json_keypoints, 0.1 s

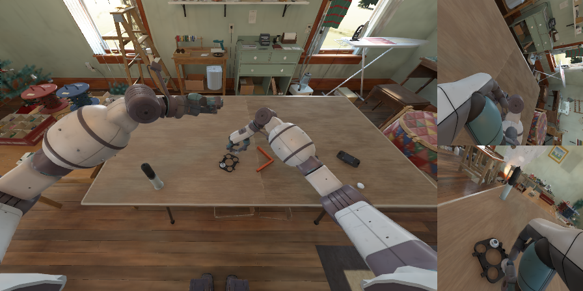R 672 -100 835, -1 5 -100, -8 100 5, 4, tips 24 39 134, 27 72 136, 9 56 79. L 599 -16 1195, -1 -100 1, -71 1 71, 26, tips 24 -26 134, 25 -90 135, 9 -54 93. Base. Head 0 50. Camera 160 0 1493, 64 0 -77, 0 -100 0
{"right": {"points": [673.5, -105.7, 955.1, 673.2, -112.4, 834.6, 671.2, -88.0, 835.8], "thumb": [24.3, 39.0, 133.9], "index": [27.2, 71.7, 135.8], "middle": [8.9, 56.0, 78.7]}, "left": {"points": [599.5, 104.0, 1193.6, 582.3, -15.8, 1210.8, 614.7, -16.3, 1178.3], "thumb": [23.9, -25.9, 133.6], "index": [24.6, -90.4, 135.2], "middle": [8.8, -53.9, 92.8]}, "base": [0.0, 0.0, 0.000], "head": [0.000, 0.874]}

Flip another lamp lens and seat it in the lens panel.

{"right": {"points": [663.9, -99.3, 927.2, 665.2, -108.9, 807.1, 662.8, -89.1, 807.2], "thumb": [25.1, 45.5, 131.4], "index": [28.2, 65.9, 133.1], "middle": [8.9, 55.7, 79.0]}, "left": {"points": [599.5, 103.8, 1193.5, 582.3, -15.9, 1210.8, 614.6, -16.5, 1178.4], "thumb": [24.0, -25.5, 132.9], "index": [25.1, -90.9, 135.5], "middle": [8.9, -54.0, 92.1]}, "base": [0.1, -0.1, 0.000], "head": [0.002, 0.876]}
